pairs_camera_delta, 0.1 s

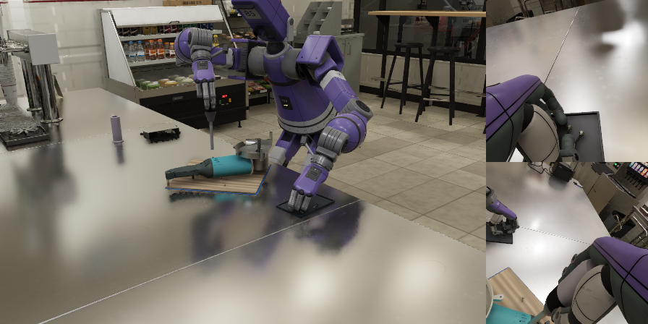R -104 -183 1424, 6 95 31, 7 31 -95, 29, tips 15 23 124, 24 67 125, 6 67 125, -10 43 55. L 146 133 1283, -25 85 47, 46 -32 83, 7, tips 18 -31 106, 18 -63 108, 6 -43 74, -10 -40 66. Base. Camera 572, -2 -94 -34

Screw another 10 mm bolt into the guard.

R: position x=+0 y=-1 z=+0 grip=-15 thumb thumb_x=+2 thumb_y=+30 thumb_z=-10 index index_x=-2 index_y=-15 index_z=-5 middle middle_x=+0 middle_y=-13 middle_z=-5 | L: position x=+0 y=+2 z=+1 rotation rx=-0.1 ry=+0.0 rz=+0.0 grip=+1 thumb thumb_x=+0 thumb_y=+0 thumb_z=+0 index index_x=+0 index_y=+0 index_z=+0 middle middle_x=-1 middle_y=+0 middle_z=-1 ring ring_x=+0 ring_y=+0 ring_z=+0 | base forward=+0 left=+0 turn_left=+0.0
